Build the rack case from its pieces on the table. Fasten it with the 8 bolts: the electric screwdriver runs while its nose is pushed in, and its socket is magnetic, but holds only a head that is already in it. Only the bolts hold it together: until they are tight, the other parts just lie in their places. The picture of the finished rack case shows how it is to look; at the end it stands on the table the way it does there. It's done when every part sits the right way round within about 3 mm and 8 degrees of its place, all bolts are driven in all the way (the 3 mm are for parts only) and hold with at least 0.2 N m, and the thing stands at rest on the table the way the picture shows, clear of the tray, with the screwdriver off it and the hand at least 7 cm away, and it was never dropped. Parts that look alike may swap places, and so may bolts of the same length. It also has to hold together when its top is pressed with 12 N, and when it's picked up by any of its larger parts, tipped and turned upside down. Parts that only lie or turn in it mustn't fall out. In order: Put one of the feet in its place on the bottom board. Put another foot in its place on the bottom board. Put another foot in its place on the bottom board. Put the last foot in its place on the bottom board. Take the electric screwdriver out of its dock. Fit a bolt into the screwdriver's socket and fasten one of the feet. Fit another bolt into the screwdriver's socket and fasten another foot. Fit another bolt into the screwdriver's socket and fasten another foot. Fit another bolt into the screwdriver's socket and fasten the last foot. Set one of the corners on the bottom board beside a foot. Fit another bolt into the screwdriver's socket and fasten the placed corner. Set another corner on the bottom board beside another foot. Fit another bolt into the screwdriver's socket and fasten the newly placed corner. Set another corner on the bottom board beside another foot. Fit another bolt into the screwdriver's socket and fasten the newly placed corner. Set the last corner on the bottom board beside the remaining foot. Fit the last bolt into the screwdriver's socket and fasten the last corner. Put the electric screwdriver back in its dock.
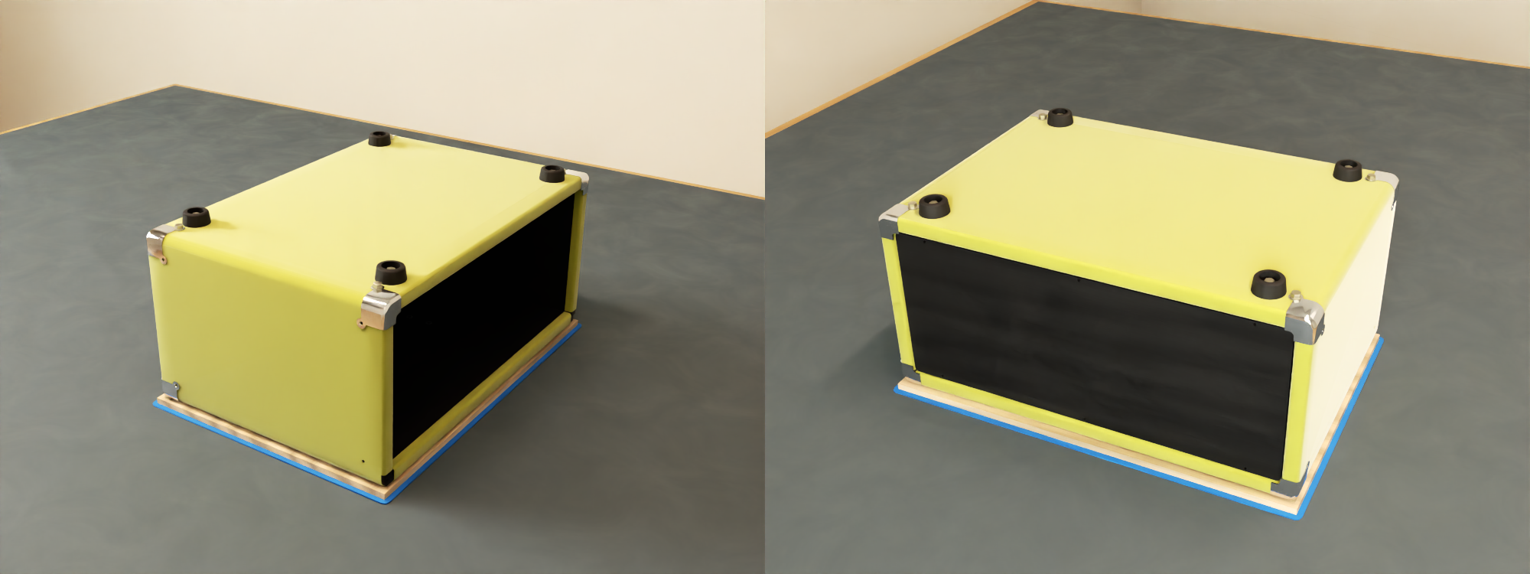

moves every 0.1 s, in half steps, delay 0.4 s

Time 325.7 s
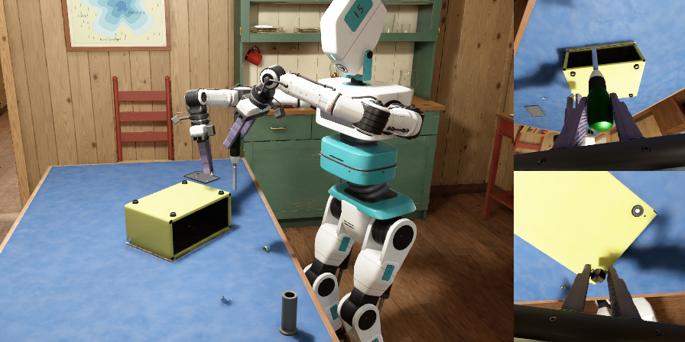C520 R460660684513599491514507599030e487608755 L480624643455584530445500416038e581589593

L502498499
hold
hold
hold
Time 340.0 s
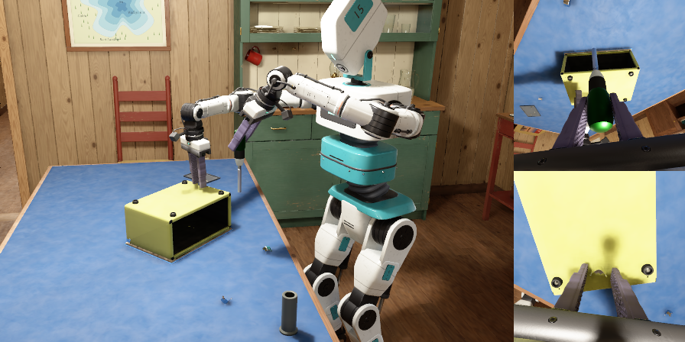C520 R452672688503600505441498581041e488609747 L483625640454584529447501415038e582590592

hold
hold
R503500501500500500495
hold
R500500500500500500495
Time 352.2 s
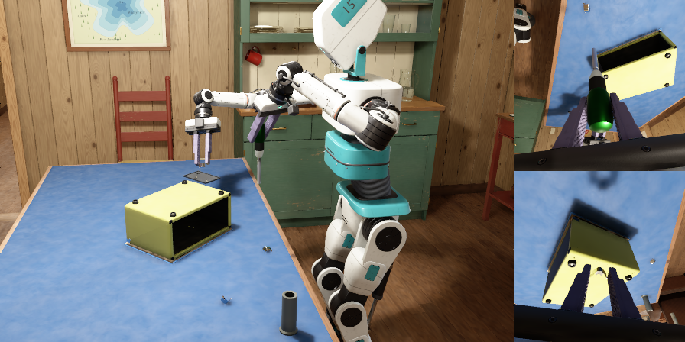C520 R449661712504580441591473470030e510620797 L500622653468584544421501439038e578594580

R502498475478546455500
R500500476480544454500
R500500476480542454500
R501500478479540452500
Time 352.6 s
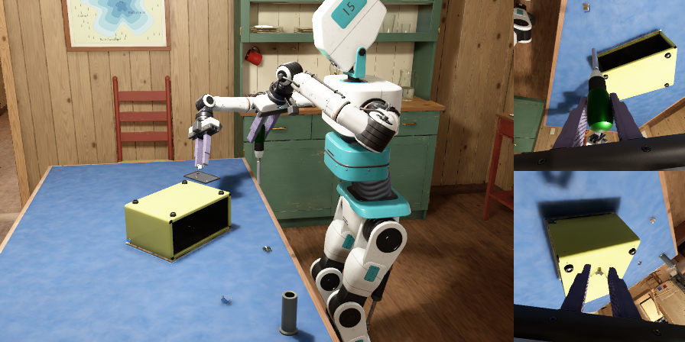C520 R449661708502570428562443446030e512624799 L500622653468584544421501439038e577595581

R500500480479538450500
R500500480478536449500
R501500478477536447500e510518502
R502500480477534447500
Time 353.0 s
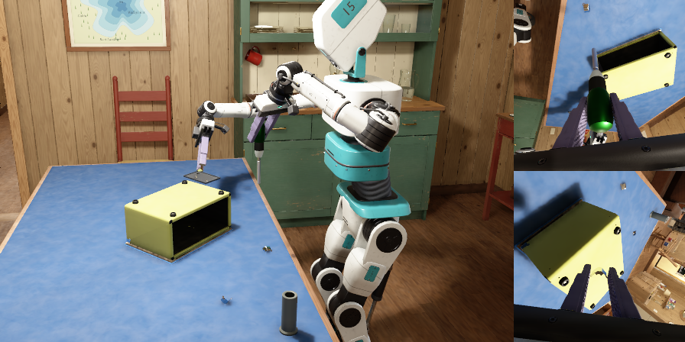C520 R450662703500558418518419443030e514629799 L500622653468584544421501439038e577595581

R501502482477530447500
R498504481476528445500
R498504481477526442500
R501504482477524442500
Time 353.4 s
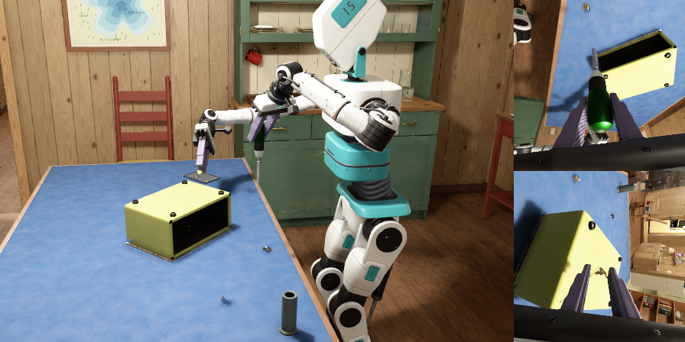C520 R450662699497543410469414459030e516633800 L500622653468584544421501439038e578595580

R501506487477522442500
R501508487475520443500
R501508487475518441500e508522488
R502512488477514442500
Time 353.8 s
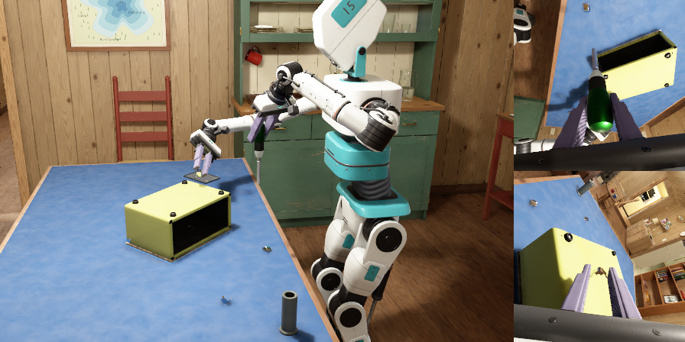C520 R451664694494529404429432484030e518639798 L500622653468584543421501439038e578595580

R500518491479512446500
R499522494480510454500
R501528497485506465500
R502528499490504478500
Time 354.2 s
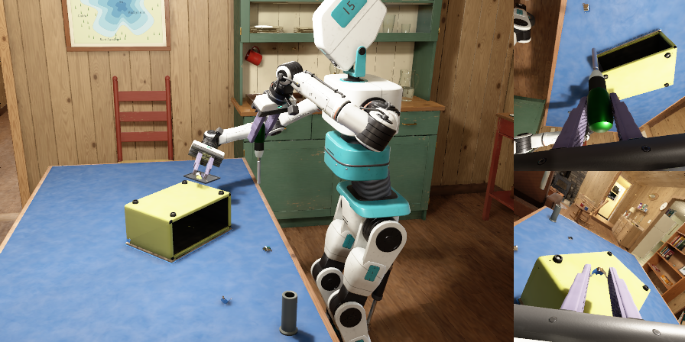C520 R452666691491515401405469504030e520644795 L500622653468584543421501439038e578595580

R500526500495502489500e509520481
R500522500
R500516500
R500508500502500499500
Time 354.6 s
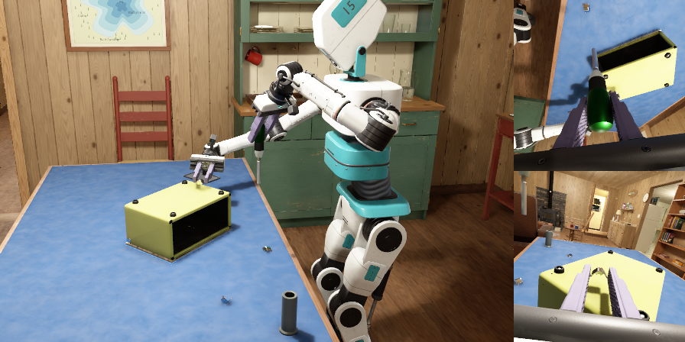C520 R452672691489506401401498511030e522649791 L500622653468584543421501439038e578595580

R500504500
R500500500500500500516
hold
hold
